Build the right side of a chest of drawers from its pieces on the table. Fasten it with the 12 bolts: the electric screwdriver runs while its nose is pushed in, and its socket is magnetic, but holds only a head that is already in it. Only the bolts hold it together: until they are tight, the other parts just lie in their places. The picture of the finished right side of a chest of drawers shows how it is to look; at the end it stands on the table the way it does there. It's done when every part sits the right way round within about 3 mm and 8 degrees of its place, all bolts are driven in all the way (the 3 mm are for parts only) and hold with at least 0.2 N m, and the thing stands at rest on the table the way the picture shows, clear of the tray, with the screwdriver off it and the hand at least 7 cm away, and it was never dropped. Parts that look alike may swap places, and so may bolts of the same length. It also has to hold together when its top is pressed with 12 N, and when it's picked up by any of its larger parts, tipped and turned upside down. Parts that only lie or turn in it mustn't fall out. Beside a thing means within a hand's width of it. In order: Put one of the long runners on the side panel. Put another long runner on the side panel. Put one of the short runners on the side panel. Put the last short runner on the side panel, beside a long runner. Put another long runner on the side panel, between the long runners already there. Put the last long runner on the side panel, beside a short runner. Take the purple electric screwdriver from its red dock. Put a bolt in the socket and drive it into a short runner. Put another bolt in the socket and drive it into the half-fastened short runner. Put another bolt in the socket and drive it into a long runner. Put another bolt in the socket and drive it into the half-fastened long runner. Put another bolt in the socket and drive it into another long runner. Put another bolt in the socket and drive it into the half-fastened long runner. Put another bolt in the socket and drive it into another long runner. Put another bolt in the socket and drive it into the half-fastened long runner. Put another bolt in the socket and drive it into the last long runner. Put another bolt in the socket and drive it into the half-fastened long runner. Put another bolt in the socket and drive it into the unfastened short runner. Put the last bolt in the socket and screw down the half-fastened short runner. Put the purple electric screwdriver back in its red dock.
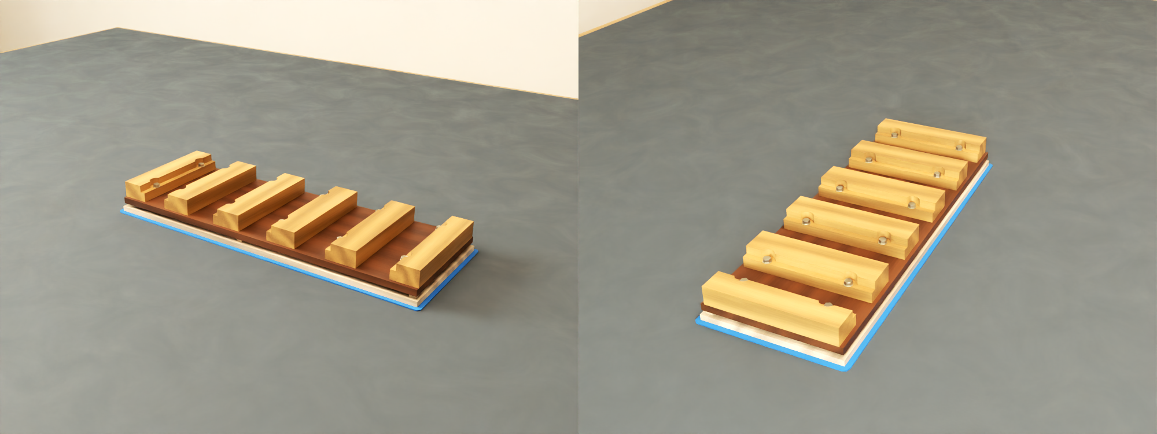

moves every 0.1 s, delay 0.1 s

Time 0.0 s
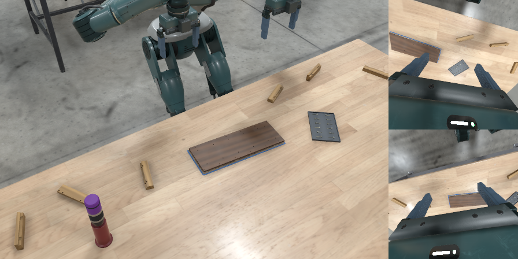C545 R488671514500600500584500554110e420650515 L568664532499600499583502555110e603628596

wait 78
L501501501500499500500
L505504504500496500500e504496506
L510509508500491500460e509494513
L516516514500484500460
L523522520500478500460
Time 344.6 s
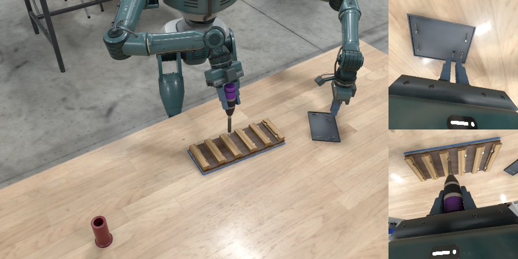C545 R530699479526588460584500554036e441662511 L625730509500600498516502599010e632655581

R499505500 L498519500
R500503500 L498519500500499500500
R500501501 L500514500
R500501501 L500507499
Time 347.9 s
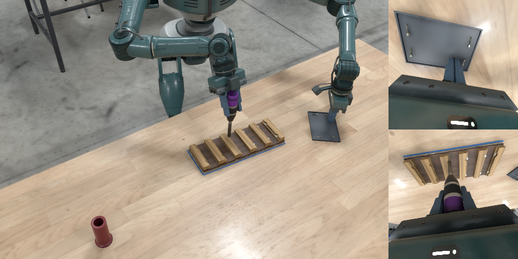C545 R531703477522592466585500553036e445663511 L624739509500600499514501599002e631659579

R500506500 L500501500499500500509
R500507500
R500507500
hold
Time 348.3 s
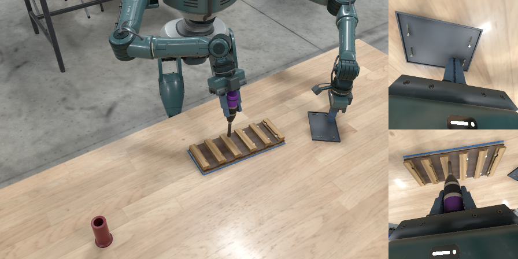C545 R531704477522592466585500553036e445663511 L624739509500600497514503599002e631659579

R500506500
hold
L500499500
L501496500
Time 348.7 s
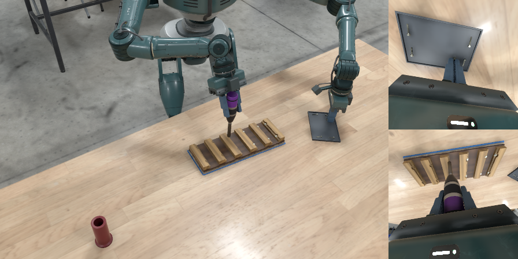C545 R531704477522591466584500553036e445663511 L624739509500600498514502599002e631659579

R499506500 L500490499
L497484499500500501500
L490480498500499504500
L480480497499498509500
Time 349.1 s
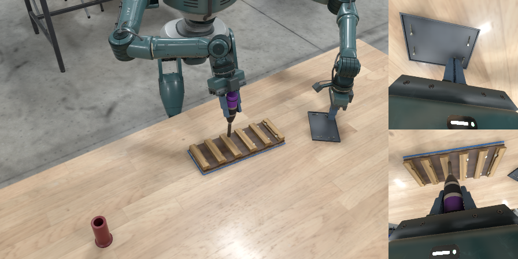C545 R531705477522591466584500554036e445663511 L624735509499600498514502599002e631658580

R500506500 L467484495499497515500
L455488493498496520500
L446492492498496524500
R500506500 L441492492498496526500
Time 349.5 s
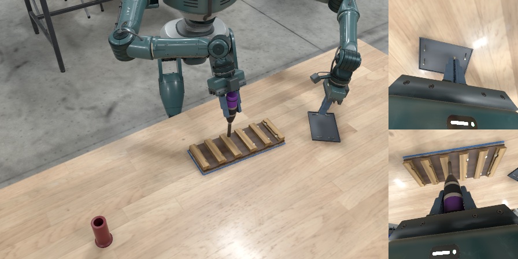C545 R531705477522591466584500554036e445663511 L611728507480598495509507599002e632657580

L440492491498495527500e496511497
R500506500 L440492491498495528500
L441492491499496528500
L441491492500496528500
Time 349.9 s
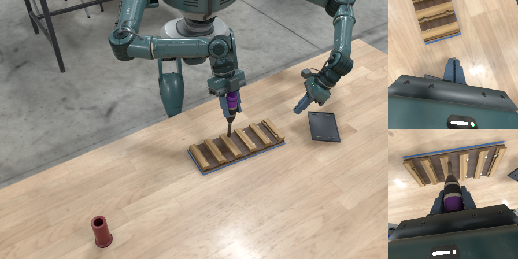C545 R531705477522591466584500554036e445663511 L586725503446584490499511599002e630662579

L441490491500496528500
L442491491500497527500
R500506500 L442491491500497527500
L442491491500497528500e480531490
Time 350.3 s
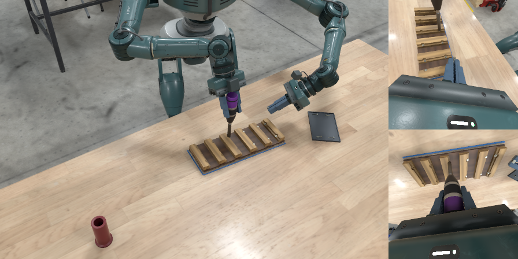C545 R531705477522591466584500554036e445663511 L561721500418556487490509599002e625673576

R499506500 L447491492501498527500
L453491493501498524500
L462492495501499519500
R500506500 L472495496500499514500
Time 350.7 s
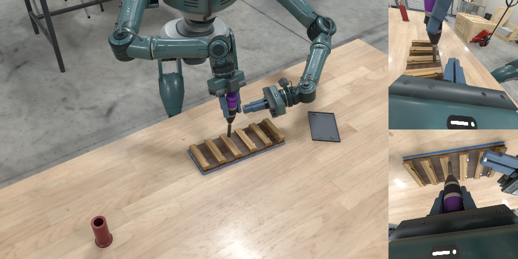C545 R531705477522591466584500554036e445663511 L539717497404522485485503599002e616685572

L483498497500499509500
hold
R500506500 L499500499500500501500
hold
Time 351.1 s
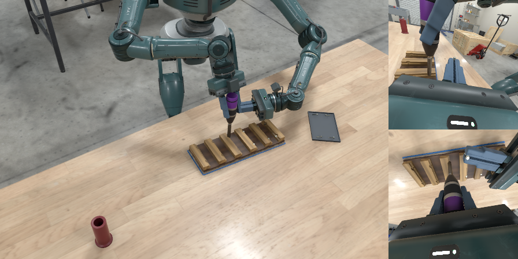C545 R531705477522591466584500554036e445664511 L530716496402508484484501599002e610692571

hold
R500506501
hold
R500506500
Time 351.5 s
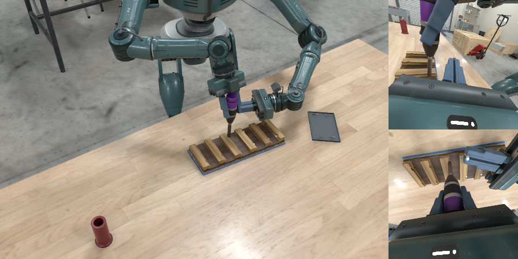C545 R531705477522591466584500554036e445664511 L531716495402508484484501599002e610691571

L500501500
hold
R500506500
hold
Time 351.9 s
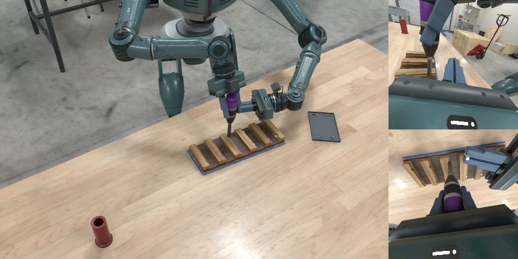C545 R531706477522591466584500554036e445664511 L531716496402508484484501599002e610692571

hold
hold
R500506500
hold
